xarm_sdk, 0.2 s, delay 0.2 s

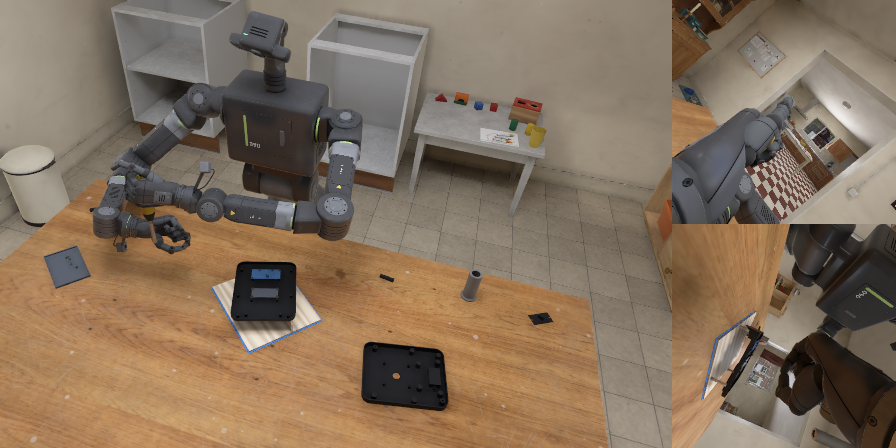R 432 -109 142, 37 91 -20, -92 38 0, 0, tips 17 39 107, 19 52 109, 6 45 63, -11 43 56, -22 42 51. L 443 -220 386, -43 -90 11, -89 40 -20, 0, tips 66 -95 80, 21 -37 71, 5 -33 68, -11 -36 71, -29 -44 73. Base. Camera 1317 509 1126, -75 -17 -65, -28 96 7
right.set_servo_cartesian([431.8, -109.2, 141.9, 178.6, 78.4, -113.9])
right.set_gripper_position(0)
right.move_thumb(16.9, 38.9, 106.8)
right.move_index(19.1, 51.8, 108.8)
right.move_middle(6.4, 45.4, 62.8)
right.move_ring(-10.5, 42.7, 56.2)
right.move_little(-22.3, 41.7, 50.9)
left.set_servo_cartesian([443.1, -219.9, 386.4, -60.0, -76.9, 125.1])
left.set_gripper_position(0)
left.move_thumb(66.0, -94.8, 79.5)
left.move_index(21.4, -36.8, 70.5)
left.move_middle(5.0, -33.3, 67.7)
left.move_ring(-11.3, -36.1, 71.2)
left.move_little(-28.7, -43.6, 72.8)
base.move(0.0, 0.0, 0.0)

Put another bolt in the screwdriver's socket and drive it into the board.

right.set_servo_cartesian([431.6, -109.6, 142.0, 178.6, 78.4, -113.9])
right.move_thumb(22.3, 60.0, 91.8)
right.move_index(24.0, 31.9, 92.2)
right.move_middle(6.4, 45.5, 62.9)
right.move_ring(-10.7, 42.8, 56.1)
right.move_little(-21.9, 41.7, 50.8)
left.set_servo_cartesian([403.1, -172.2, 375.5, -60.4, -77.4, 109.9])
left.move_thumb(64.8, -95.7, 80.0)
left.move_index(21.6, -37.9, 67.6)
left.move_middle(4.9, -34.3, 62.7)
left.move_ring(-11.4, -36.8, 66.8)
left.move_little(-28.8, -43.7, 71.4)
base.move(0.1, 0.2, 0.0)
